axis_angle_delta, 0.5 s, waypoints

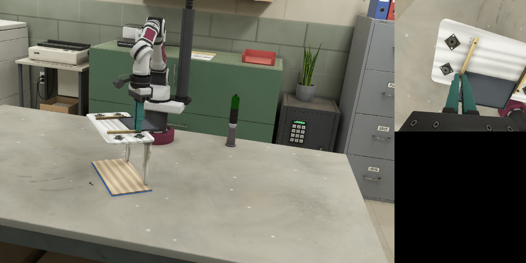R 477 66 212, 0 -1 -100, -68 -73 1, 5. Camera 1778 473 669, -94 -15 -32, -19 98 9

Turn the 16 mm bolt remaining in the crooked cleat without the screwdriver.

position: 0.1 0.0 -0.1; rotation: -0.25 -0.25 -0.94 0.4; gripper: 2.0
